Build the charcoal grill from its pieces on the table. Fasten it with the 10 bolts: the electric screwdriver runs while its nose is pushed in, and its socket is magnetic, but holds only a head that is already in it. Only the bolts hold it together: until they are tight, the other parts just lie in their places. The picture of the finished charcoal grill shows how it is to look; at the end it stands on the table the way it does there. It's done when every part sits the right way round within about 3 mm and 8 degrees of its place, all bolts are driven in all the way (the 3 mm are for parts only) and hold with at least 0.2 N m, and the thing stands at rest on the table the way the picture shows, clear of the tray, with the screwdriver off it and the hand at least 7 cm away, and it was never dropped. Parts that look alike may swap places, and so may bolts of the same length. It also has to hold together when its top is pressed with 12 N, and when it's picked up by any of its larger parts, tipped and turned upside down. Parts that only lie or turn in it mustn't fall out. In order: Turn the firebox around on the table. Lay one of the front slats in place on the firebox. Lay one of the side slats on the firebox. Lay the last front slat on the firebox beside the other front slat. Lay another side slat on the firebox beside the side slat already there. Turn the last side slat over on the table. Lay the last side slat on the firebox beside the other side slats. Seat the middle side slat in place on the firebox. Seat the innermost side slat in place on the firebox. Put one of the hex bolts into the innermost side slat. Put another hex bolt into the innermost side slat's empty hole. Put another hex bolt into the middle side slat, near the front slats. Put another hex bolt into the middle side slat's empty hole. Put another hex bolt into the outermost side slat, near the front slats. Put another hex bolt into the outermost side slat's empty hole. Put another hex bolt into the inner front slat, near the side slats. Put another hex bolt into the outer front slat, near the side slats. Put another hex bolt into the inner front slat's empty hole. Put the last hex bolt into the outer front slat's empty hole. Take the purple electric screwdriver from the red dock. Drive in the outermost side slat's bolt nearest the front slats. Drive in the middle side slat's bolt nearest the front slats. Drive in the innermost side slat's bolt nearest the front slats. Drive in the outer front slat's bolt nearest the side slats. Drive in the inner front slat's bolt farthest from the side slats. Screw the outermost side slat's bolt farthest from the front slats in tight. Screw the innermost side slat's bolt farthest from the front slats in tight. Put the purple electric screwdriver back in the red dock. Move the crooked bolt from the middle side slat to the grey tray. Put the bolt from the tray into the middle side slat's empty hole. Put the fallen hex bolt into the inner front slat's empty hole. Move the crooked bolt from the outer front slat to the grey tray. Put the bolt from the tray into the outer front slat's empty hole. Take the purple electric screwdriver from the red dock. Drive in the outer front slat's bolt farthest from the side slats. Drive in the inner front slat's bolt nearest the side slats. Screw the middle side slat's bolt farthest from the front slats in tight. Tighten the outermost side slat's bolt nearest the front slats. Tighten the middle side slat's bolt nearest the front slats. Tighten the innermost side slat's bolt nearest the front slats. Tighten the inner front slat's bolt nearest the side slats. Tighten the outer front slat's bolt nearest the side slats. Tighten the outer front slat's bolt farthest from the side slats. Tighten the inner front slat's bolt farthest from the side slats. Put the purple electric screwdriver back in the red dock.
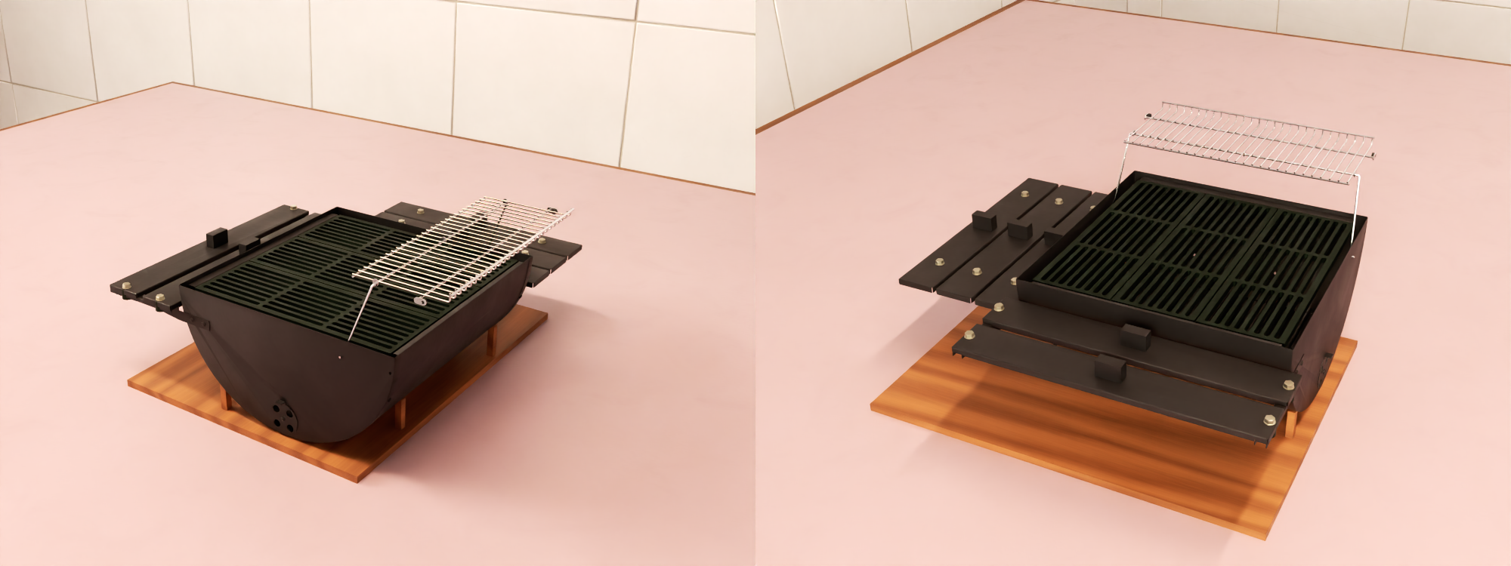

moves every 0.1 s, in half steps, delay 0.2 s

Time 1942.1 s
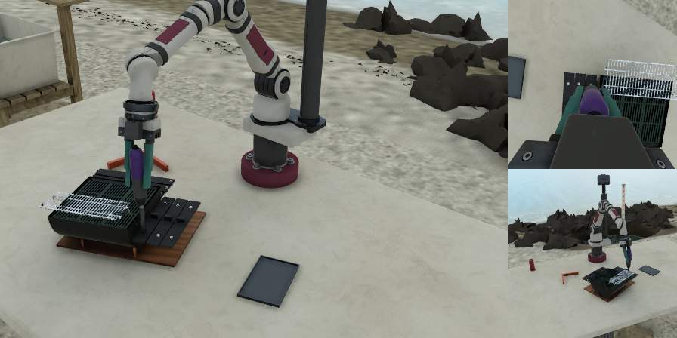C529 R441660514495596474403501524029

hold
hold
hold
hold
hold
hold
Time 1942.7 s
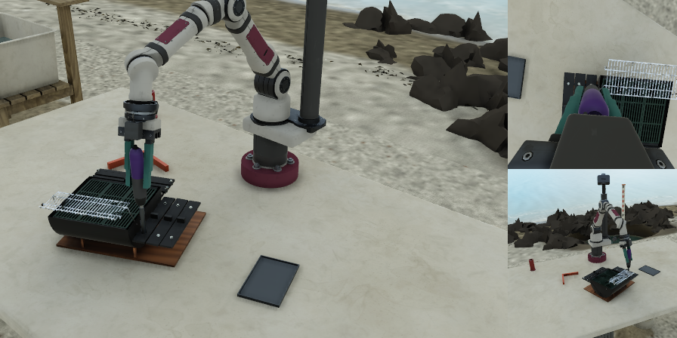C529 R441660514495596474403501524029

hold
hold
hold
hold
hold
hold
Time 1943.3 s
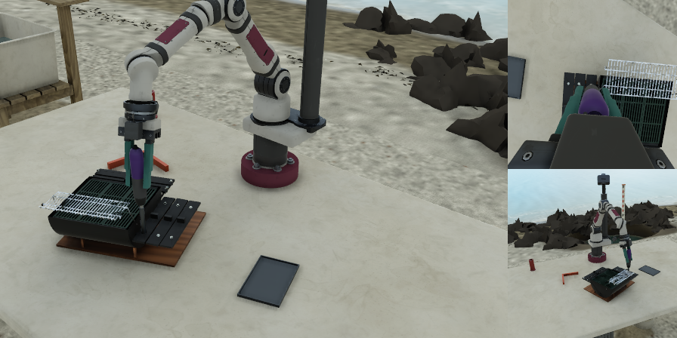C529 R441660514495596474403501524029

hold
hold
hold
hold
hold
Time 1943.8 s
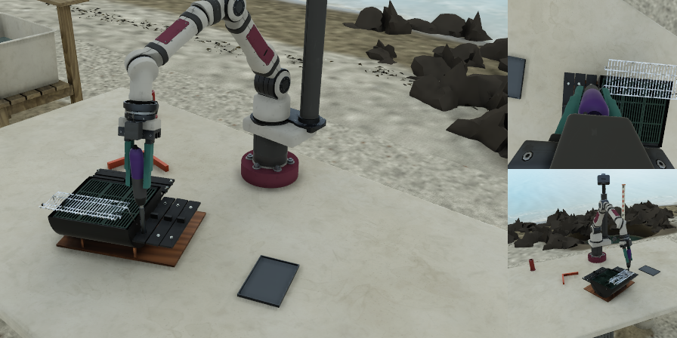C529 R441660514495596474403501524029

hold
hold
hold
hold
hold
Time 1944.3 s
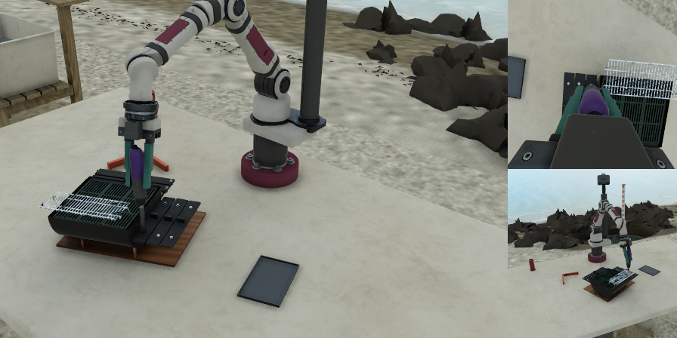C529 R441660514495596474403501524029

hold
hold
hold
hold
hold
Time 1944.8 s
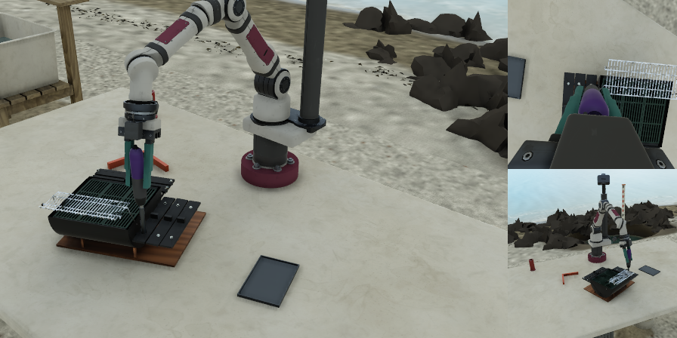C529 R441660514495596474403501524029

hold
hold
hold
hold
hold
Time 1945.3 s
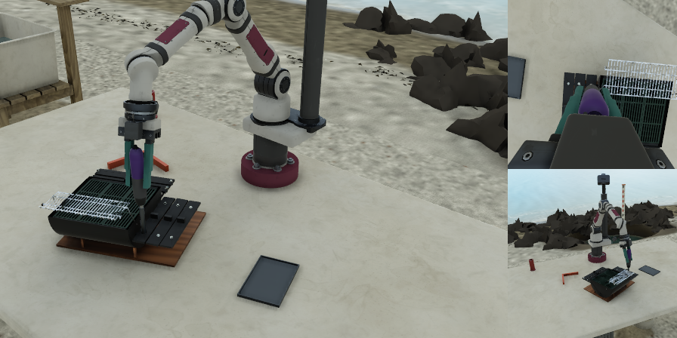C529 R441660514495596474403501524029

hold
hold
hold
hold
hold
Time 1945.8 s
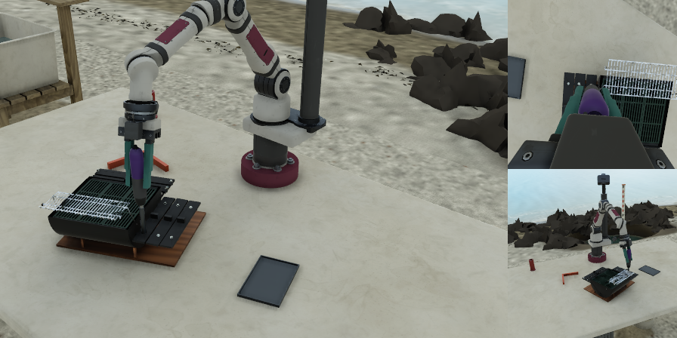C529 R441660514495596474403501524029

hold
hold
R500502500
R500486500
R498464499
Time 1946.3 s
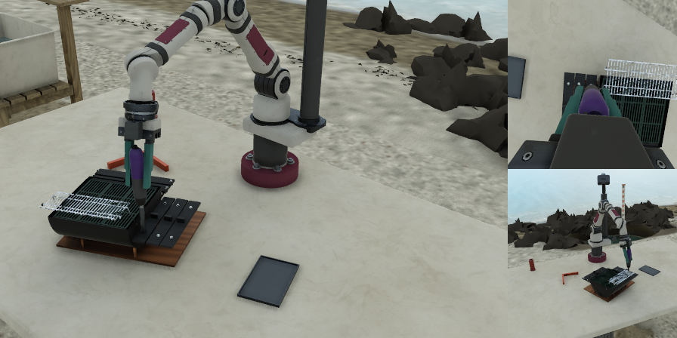C529 R441660514495596474403501524029

R493434502500502500500
R484414510500504500500
R467412524500510500500
R450426539499516502500
R431450552499522502500
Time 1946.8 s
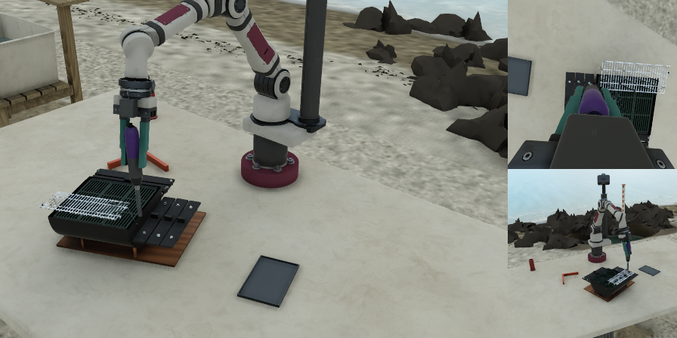C529 R437643516494596474404502528029

R420470561500524500500
R418488567500526500500
R418500570502528501500
R423504574502528501500
R428504578502526501500
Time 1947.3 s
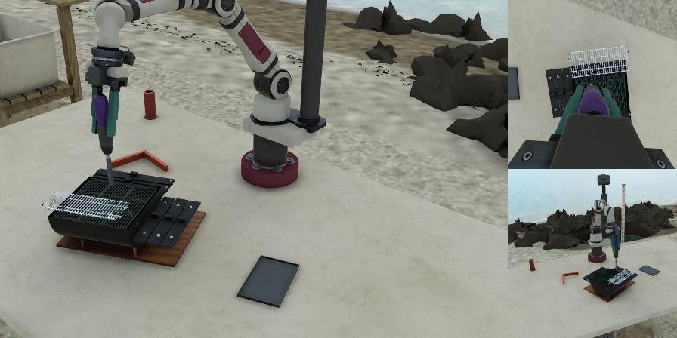C529 R417637532489596476412502548029

R432504582502526501500
R436502587502526501500
R439502589500526500500
R440502591500526500500
R445504595502526501500
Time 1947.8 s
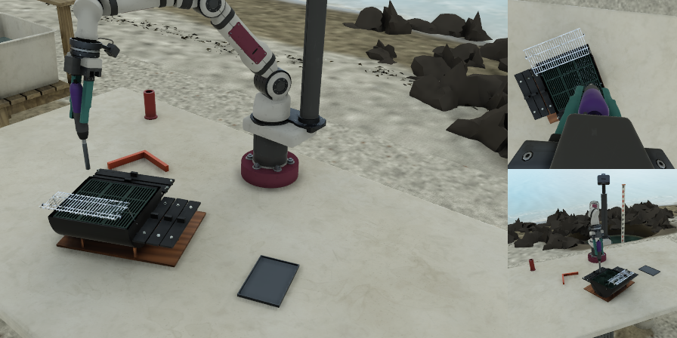C529 R399638553484596479426502567029

R451504597502526501500
R455504598502526501500
R459504599502526501500
R462504601502526501500
R466502604501526498500
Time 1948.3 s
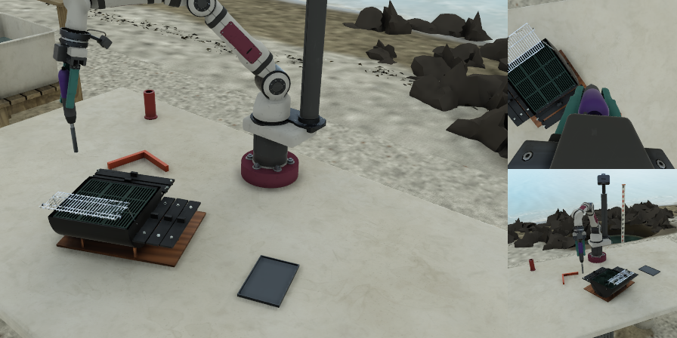C529 R386639579479596483444502583029

R471502603501526498500
R476504605502524501500
R479504607502524501500
R484504607502526501500
R488504605502526501500
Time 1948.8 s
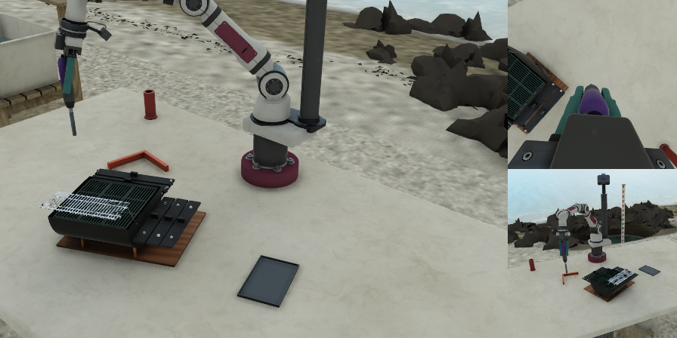C529 R378640606476596489464502593029

R493504606503526500500
R497504610501526498500
R503504609500524500500
R507504607502524501500
R513504607503524500500
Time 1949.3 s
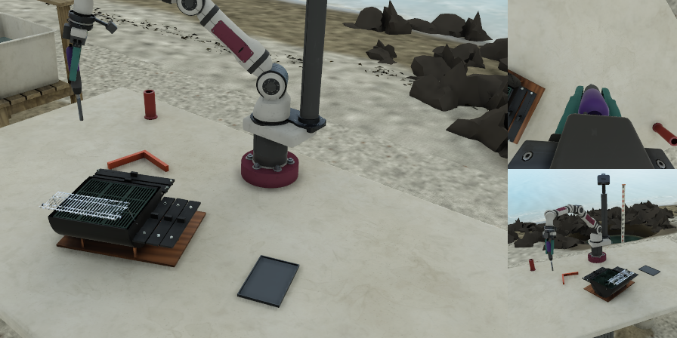C529 R376642635474596494487503599029

R517504605503524500500
R521504606501524498500
R525502604500526500500
R530502605500526500500
R534504603503524500500
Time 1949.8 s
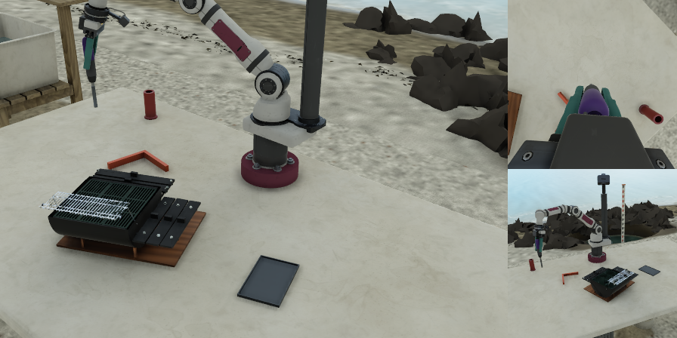C529 R380643660474597500507502600029

R536504600503524500500
R540504599501524498500
R543504598501524498500
R547504596500524500500
R553504593502524501500
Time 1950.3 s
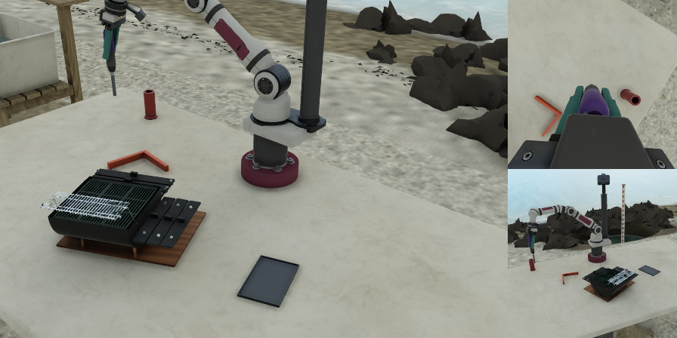C529 R391645690475597506531502595029

R557504591503524500500
R558504587501524498500
R560508581501522498500
R553514568501518498500
R534518544500512500500
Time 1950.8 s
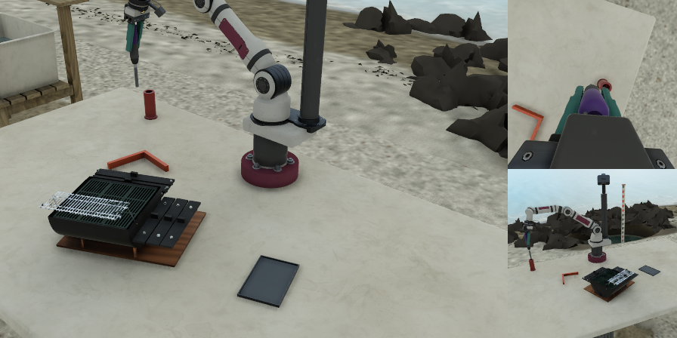C529 R405647714477597512551502586029

R516520521500506500500
R506512505
hold
hold
R500498500
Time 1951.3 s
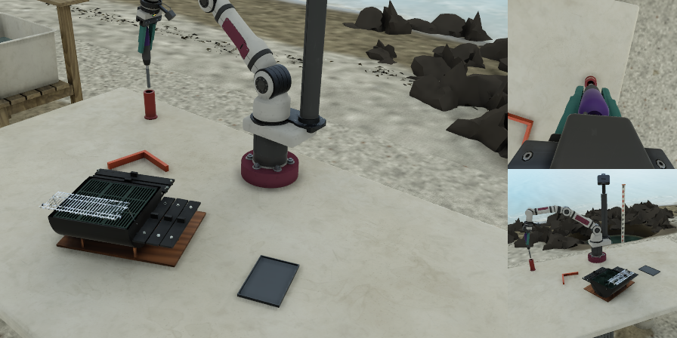C529 R410650720478597513556501583029

hold
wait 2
R500502500
R500506500
R500514500
R500520500
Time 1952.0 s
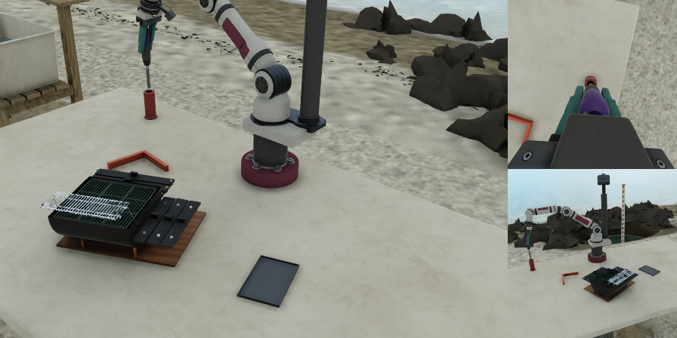C529 R410651720478597513556501583029

R500532500
R500550500
R500568497
R500578497
R500572500
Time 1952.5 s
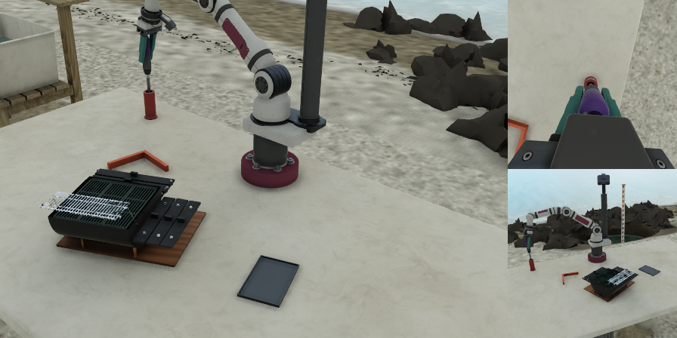C529 R410663720478597513556501583029

R500556500
R501538498
R501522498
R500508500
R500502500
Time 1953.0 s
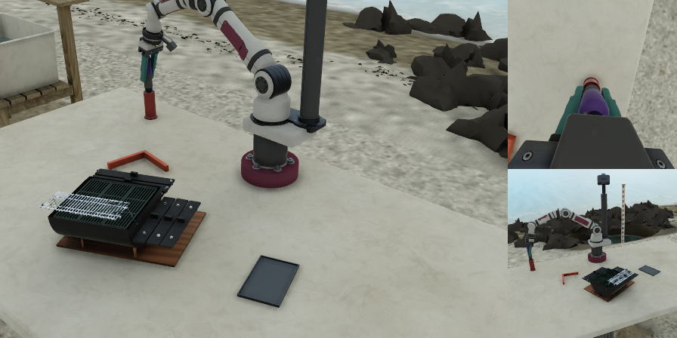C529 R410677720478597513556501583029

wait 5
R500498500500500500521
R500500500
hold
hold
hold
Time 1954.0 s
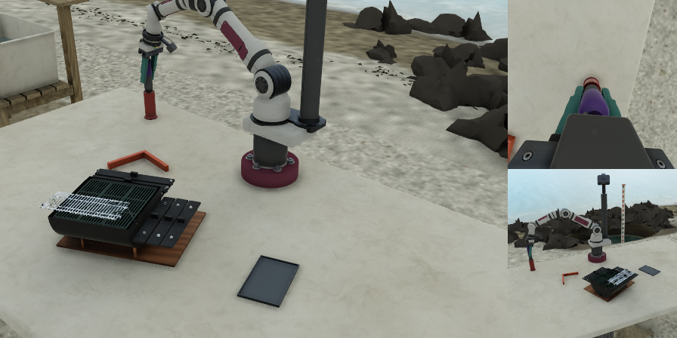C529 R410677720478597513556501583039

hold
hold
R500488500
R500470500
R500444500
R500418500
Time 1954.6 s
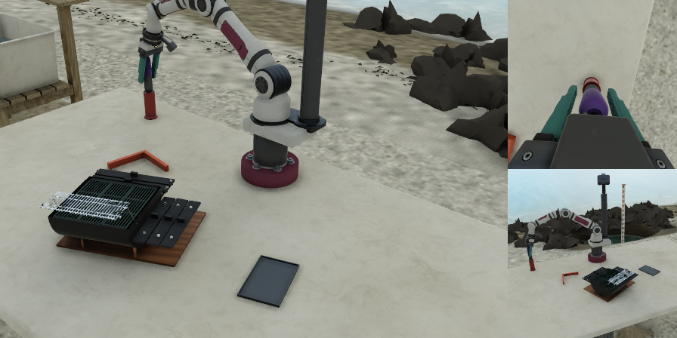C529 R410675720478597513556501583050

R500404500
R500400500
R498416499
R498438499
R500464500
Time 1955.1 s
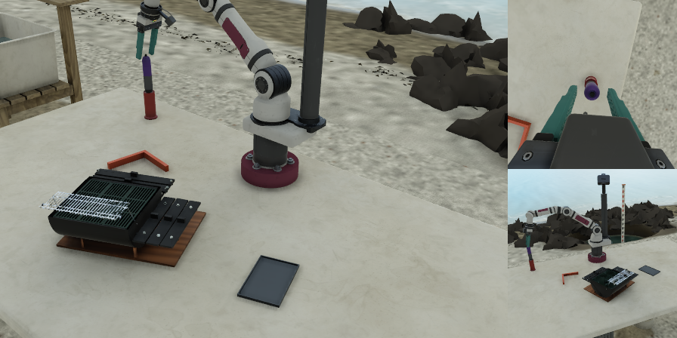C529 R410651720478597513556501583050

R500486500
hold
hold
hold
hold
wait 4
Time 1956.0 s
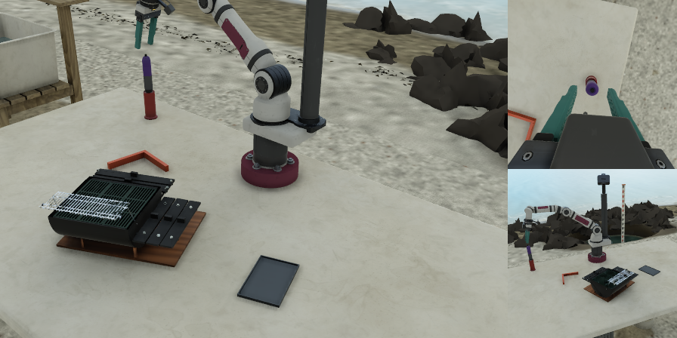C529 R410646720478597513556501583050

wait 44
R497494497
R491484490501496498500
R479484472501488498500
R460492448501480498500
R446502427500472497500
R443506416501468496500
R442508410501468496497
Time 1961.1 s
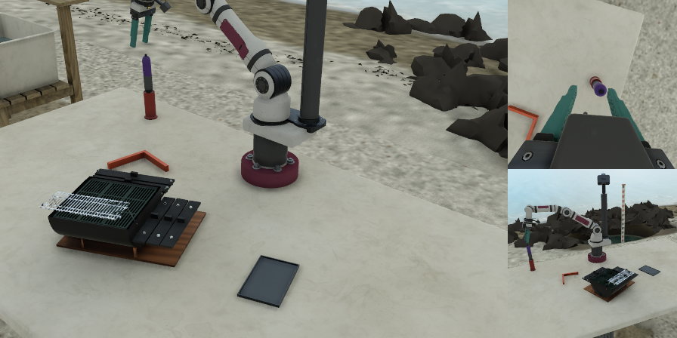C529 R405643714478597512549500587050

R445510407501466496496
R448510402500466497500
R454508402500466497497
R457508402500466497500
R461508400500466497497
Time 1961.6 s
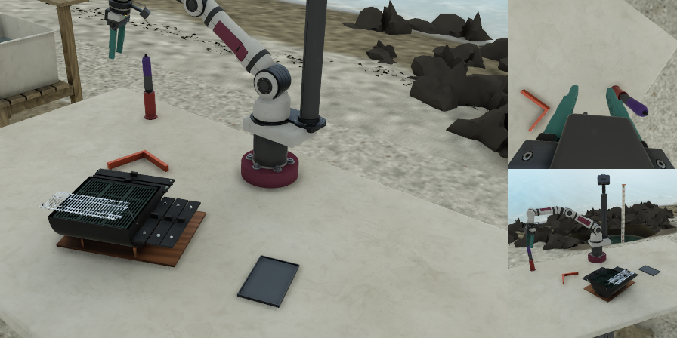C529 R391646690479598507521497598046

R465508398500466497500
R471508398500466497497
R475510396500466497500
R478510396503466497497
R482510394503466497500
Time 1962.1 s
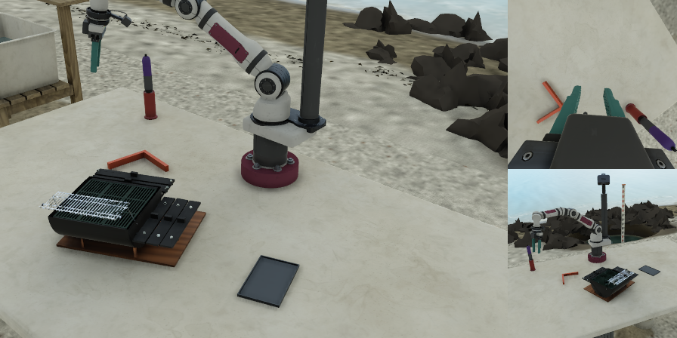C529 R381648663481598502489496599037

R486510395500464497497
R492510394500464497500
R497510394500466497497
R500510393500466497500
R504510394501466496497
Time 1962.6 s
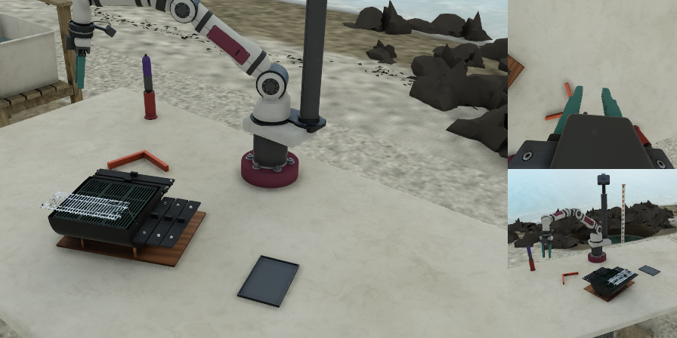C529 R377651632484599498455494589028

R507510394503466497500
R513510394501464498497
R517510395500464497500
R523510397500464497497
R527510395500464497500
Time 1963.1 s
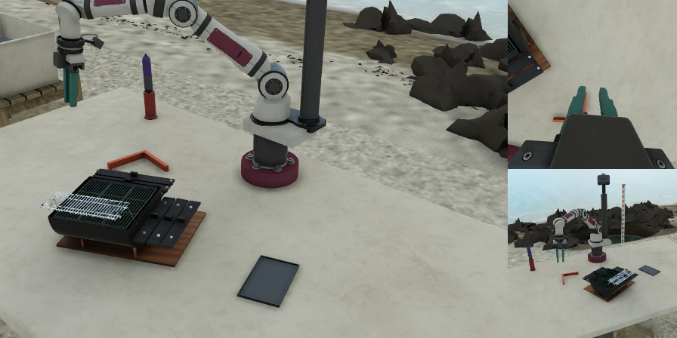C529 R380654604488599496429494570022

R530510398501464498497
R533510400503464497500
R538508401501464496497
R542510402500464497500
R548512405501464498497
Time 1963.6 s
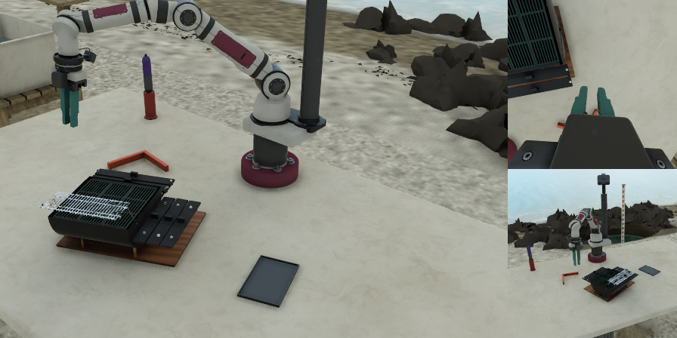C529 R388656577492600495410494543013

R553512409503464497500
R557510410503464497500
R560510412501464496500
R563510415500464497500
R568510416501464498500
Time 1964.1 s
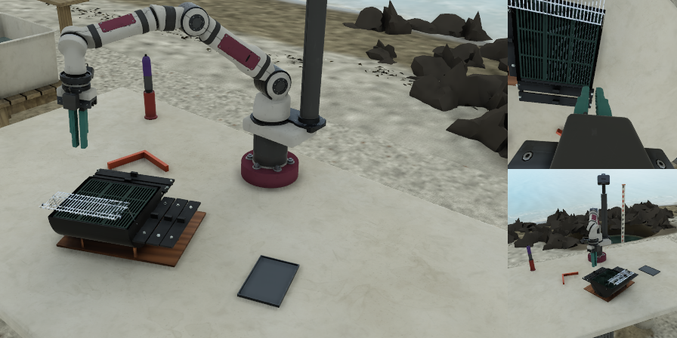C529 R402659552495600496401496511010

R571510418503464497504
R574510424501462496500
R576510428500462497500
R579508430501462498497
R581508434503464497500
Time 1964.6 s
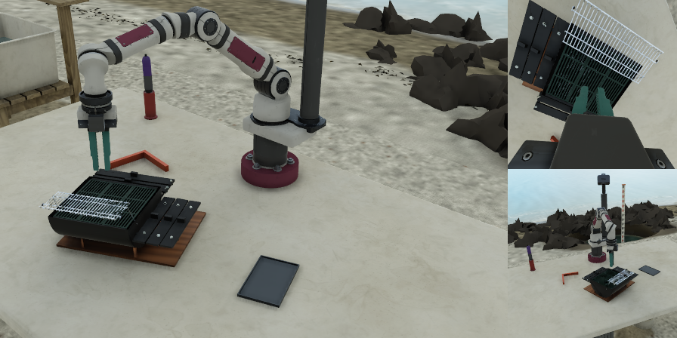C529 R420662531498600497403498477014

R584512440503464497500
R587520445503464497500
R582532451501466498500
R570548459501470498500
R553560471500478497500
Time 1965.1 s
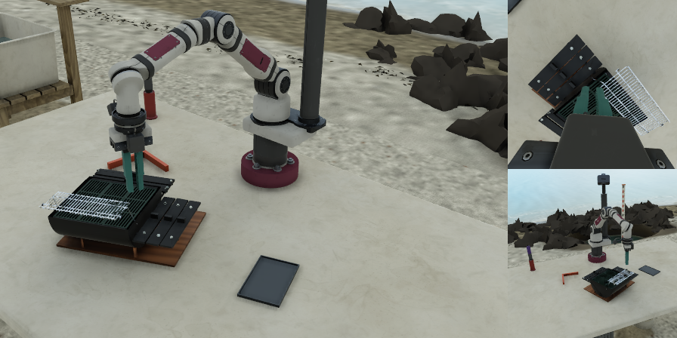C529 R443666515500600500416500446011

R528566485500488497500
R512560492
R504548498
R500530500
R499514502
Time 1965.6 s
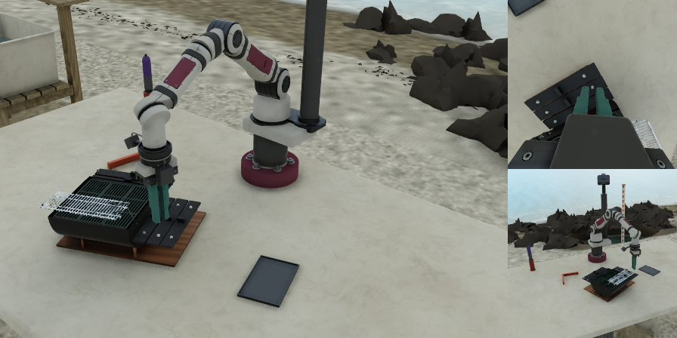C529 R452681510501600501424502435011

hold
hold
hold
hold
hold
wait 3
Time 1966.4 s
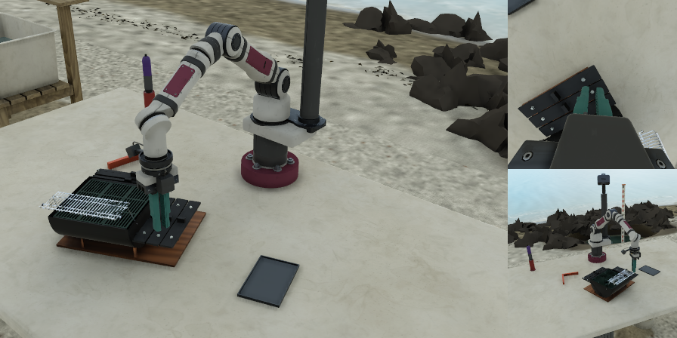C529 R452684510501600501424501435011

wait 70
R500502500
R496508505500504500500
R491514508500510500500
R487520513500514500500
R487526515500514500500
R492524509500510500500
R497518503
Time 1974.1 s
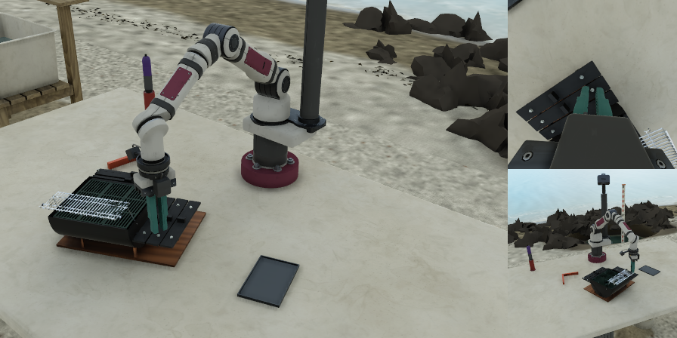C529 R450688512501600500419501442011

R499512502
R500506500
hold
hold
R500500500
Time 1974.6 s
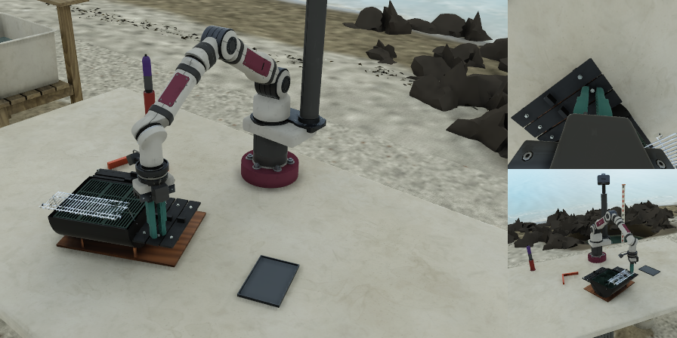C529 R450691513501600500418501443011

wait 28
R500498500
R500500500
R500502500
R500504500500500500497
hold
hold
hold
hold
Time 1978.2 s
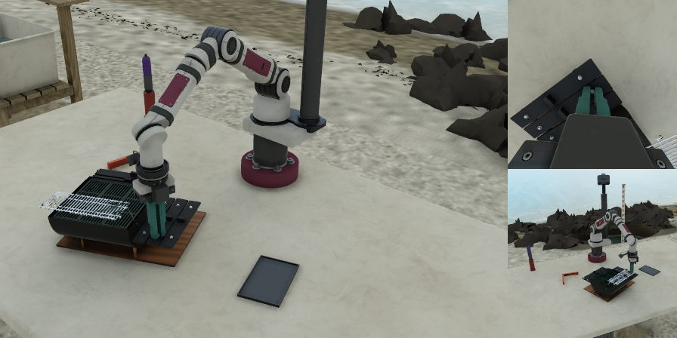C529 R450692513501600500418501443007

hold
hold
hold
hold
hold
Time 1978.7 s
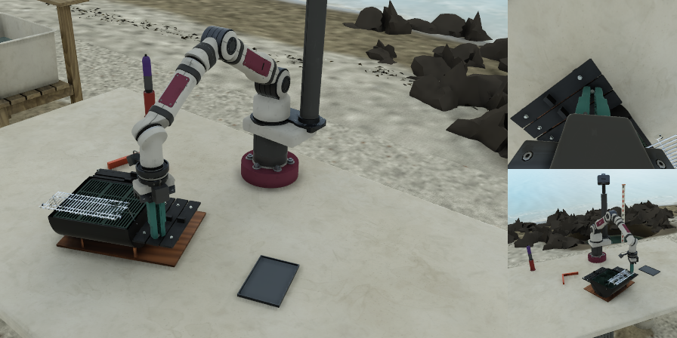C529 R450692513501600500418501443007

hold
hold
hold
hold
hold
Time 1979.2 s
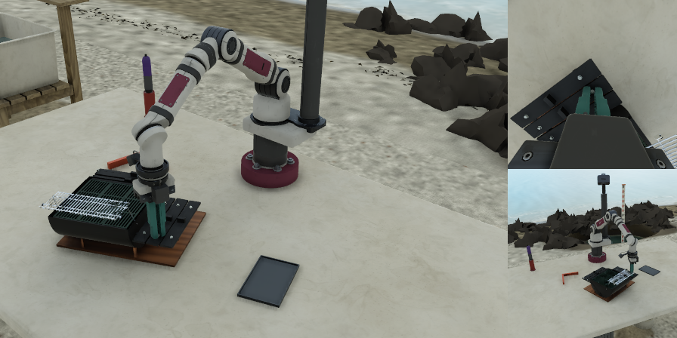C529 R450692513501600500418501443007

hold
hold
hold
hold
hold
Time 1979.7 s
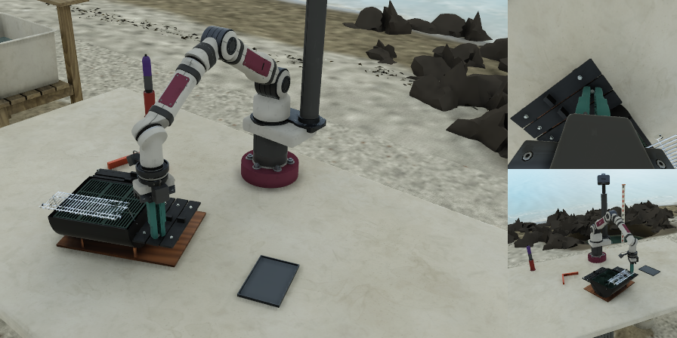C529 R450692513501600500418501443007

hold
hold
hold
hold
hold
